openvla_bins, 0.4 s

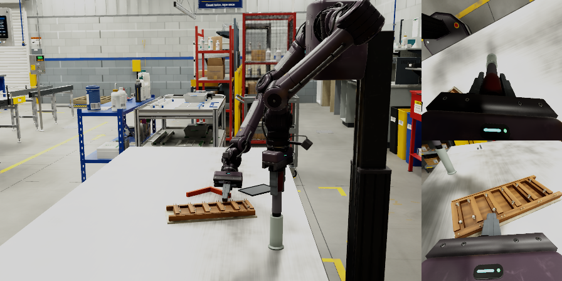R 54 218 1707, -15 66 -73, -98 -4 17, 0. L 197 145 1327, 1 98 19, -57 16 -81, 35. Base. Camera 1336, -1 -98 -19

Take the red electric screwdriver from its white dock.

128 128 128 128 128 128 0 128 102 123 128 128 128 0 128 128 128
